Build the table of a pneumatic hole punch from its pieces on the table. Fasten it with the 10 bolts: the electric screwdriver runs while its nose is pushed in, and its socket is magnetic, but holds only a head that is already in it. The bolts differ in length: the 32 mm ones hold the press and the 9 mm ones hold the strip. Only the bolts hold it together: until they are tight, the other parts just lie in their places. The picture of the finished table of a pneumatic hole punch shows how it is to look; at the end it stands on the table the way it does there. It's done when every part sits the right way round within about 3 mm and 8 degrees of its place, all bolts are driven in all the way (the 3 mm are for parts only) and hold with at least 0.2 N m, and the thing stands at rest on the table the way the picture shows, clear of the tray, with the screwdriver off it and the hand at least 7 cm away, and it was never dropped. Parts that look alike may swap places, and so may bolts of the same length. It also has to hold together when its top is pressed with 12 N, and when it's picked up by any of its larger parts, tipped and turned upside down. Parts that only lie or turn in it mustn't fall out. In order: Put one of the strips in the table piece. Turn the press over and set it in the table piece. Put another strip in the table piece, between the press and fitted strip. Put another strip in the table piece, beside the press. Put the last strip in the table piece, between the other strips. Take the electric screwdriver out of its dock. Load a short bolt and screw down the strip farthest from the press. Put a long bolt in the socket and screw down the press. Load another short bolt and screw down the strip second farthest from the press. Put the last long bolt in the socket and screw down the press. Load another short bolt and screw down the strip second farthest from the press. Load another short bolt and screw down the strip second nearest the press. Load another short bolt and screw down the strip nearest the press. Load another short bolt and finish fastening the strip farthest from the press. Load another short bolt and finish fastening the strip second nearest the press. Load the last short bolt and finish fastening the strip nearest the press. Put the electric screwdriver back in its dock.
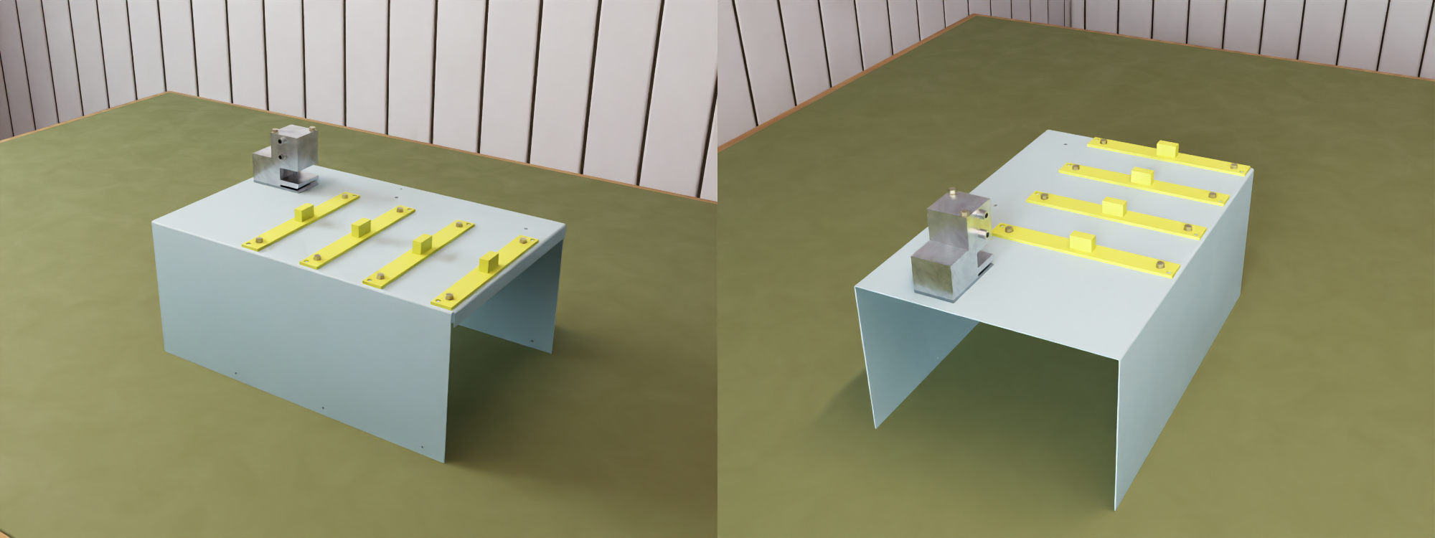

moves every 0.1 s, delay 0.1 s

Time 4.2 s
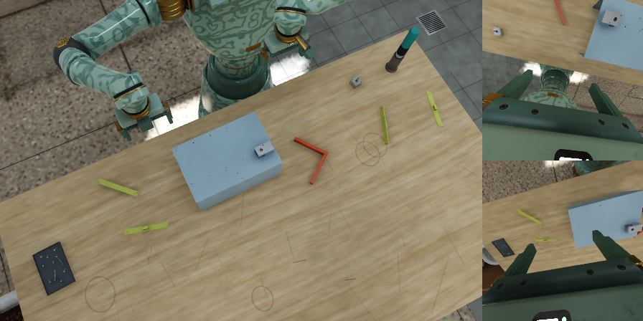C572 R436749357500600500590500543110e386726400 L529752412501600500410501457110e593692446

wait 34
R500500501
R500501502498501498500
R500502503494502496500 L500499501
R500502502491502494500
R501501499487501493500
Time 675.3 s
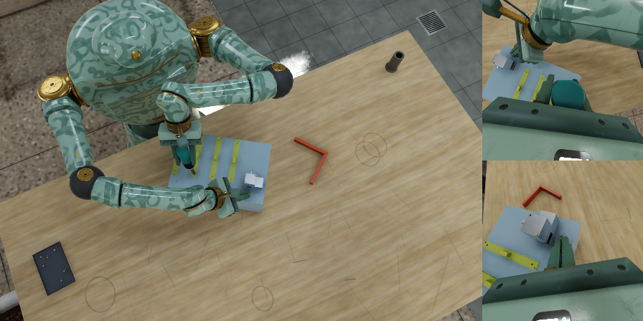C572 R503806324567570525535500406002e395756321 L459770340505587450400504497033e523741389

hold
L499502499
hold
L499501500
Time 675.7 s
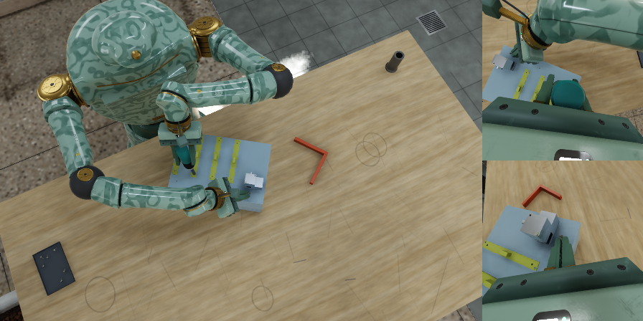C572 R503806324567570525535500406002e395756321 L459770340505586450400504497033e523741389

hold
hold
hold
hold
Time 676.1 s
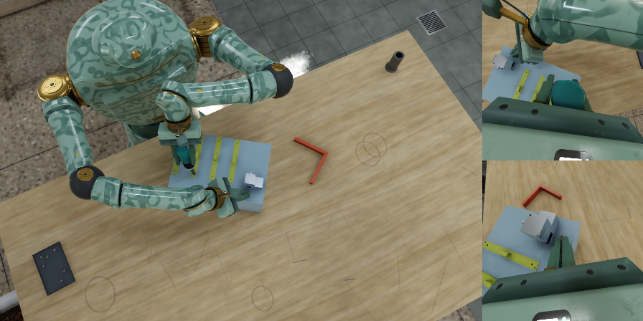C572 R503806324567570525535500406002e395756321 L459770340505586450400504497033e523741389

hold
hold
hold
hold
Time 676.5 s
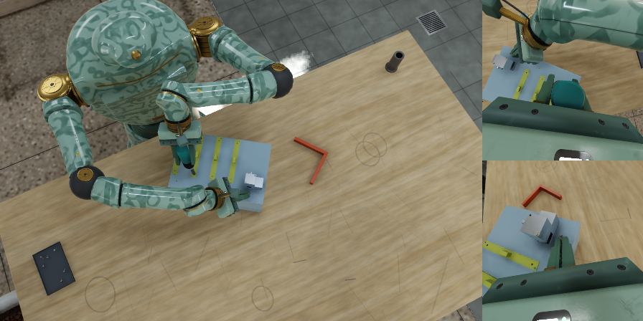C572 R503806324567570525535500406002e395756321 L459770340505586450400504497033e523741389

hold
hold
hold
hold
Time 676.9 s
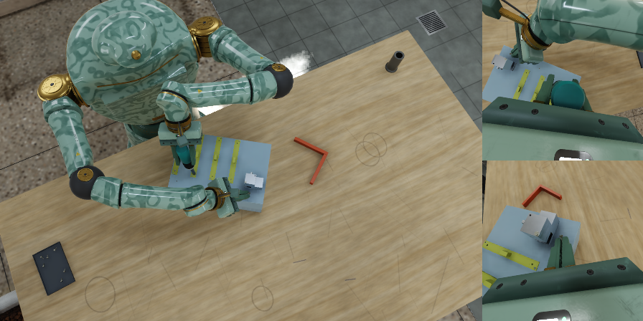C572 R503806324567570525535500406002e395756321 L459770340505586450400504498033e523741389

hold
L499502499
hold
hold
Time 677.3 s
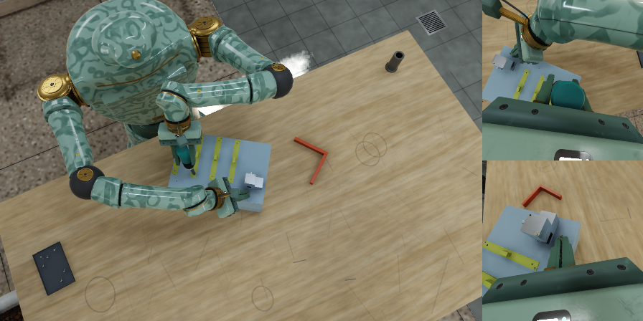C572 R503806324567570525535500406002e395756321 L459770340505586450400504497033e523741389

L499501500
hold
L499502500
L499501500
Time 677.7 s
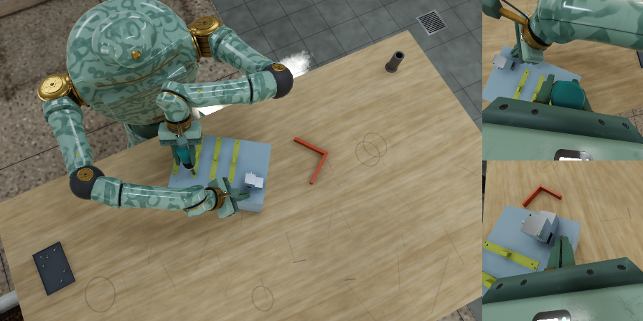C572 R503806324567570525535500406002e395756321 L459770340505586450400504498033e523741389

R500502499
R499499499
R499494499
R498487500
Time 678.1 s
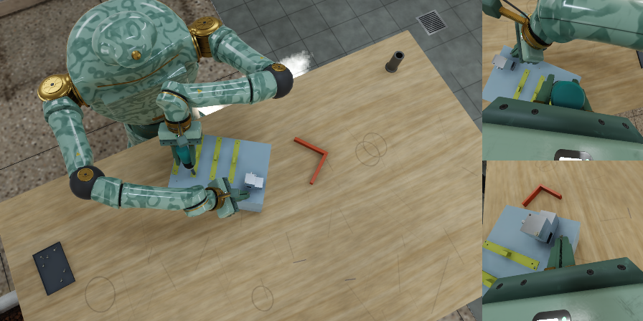C572 R503805324566571525535500406002e395756321 L459770340505586450400504497033e523741389

R498482500
R497481499
R496481499
R495484500
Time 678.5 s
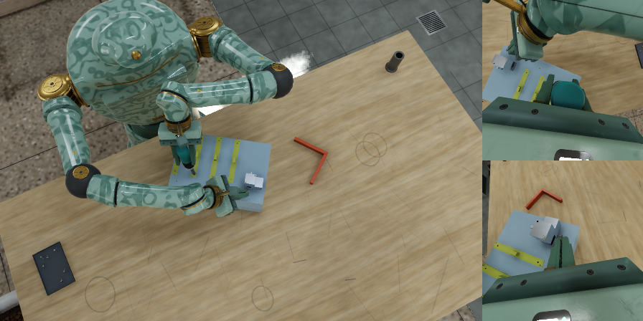C572 R502798324566571525535500406002e394752321 L459770340505586450400504497033e523741389

R497490500
R499494500
hold
hold
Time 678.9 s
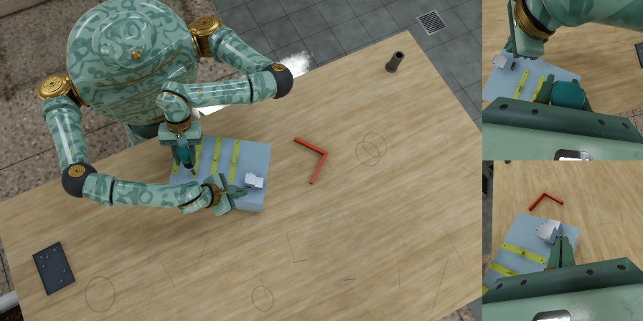C572 R501794324566571525535500406002e393750321 L459770340505586450400504497033e523741389

hold
hold
hold
hold
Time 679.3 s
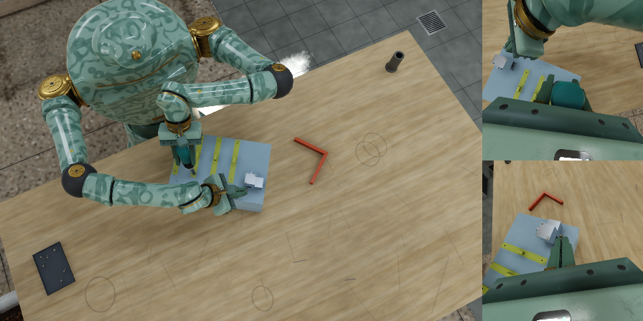C572 R501794324566571525535500406002e393750321 L459770340505586450400504497033e523741389

hold
L499502500
L499501500
L499502500
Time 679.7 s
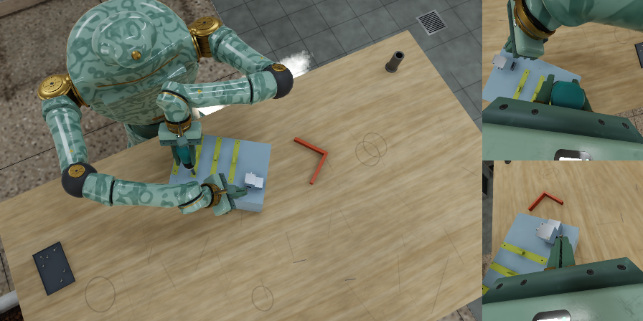C572 R501794324566571525535500406002e393750321 L459770340505586450400504497033e523741389

L499501500
hold
hold
hold
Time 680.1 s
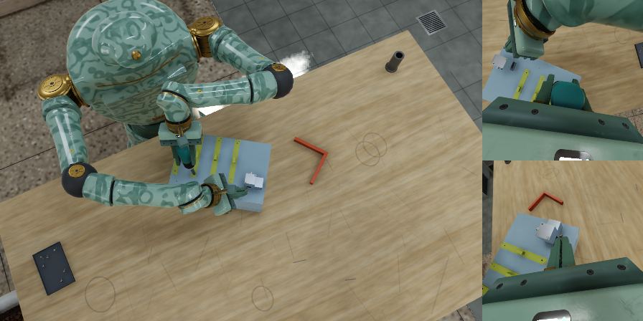C572 R501794324566571525535500406002e393750321 L459770340505586450400504497033e523741390

hold
hold
hold
hold
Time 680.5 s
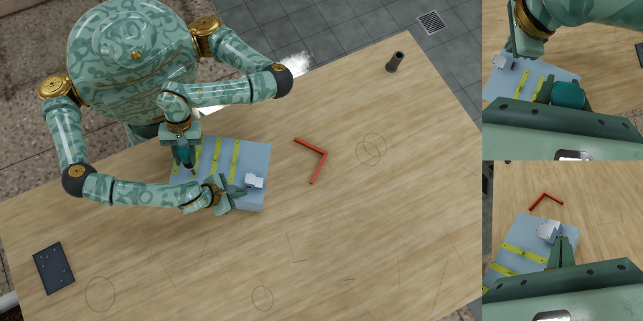C572 R501794324566571525535500406002e393750321 L459770339505586450400504497033e523741389

hold
hold
hold
hold
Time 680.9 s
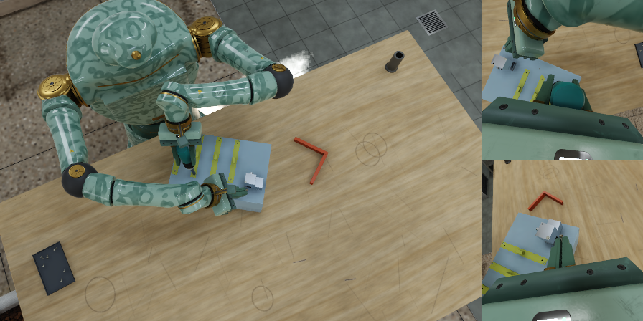C572 R501794324566571525535500406002e393750321 L459770339505586450400504498033e523741389

hold
hold
R499497500
R499495500
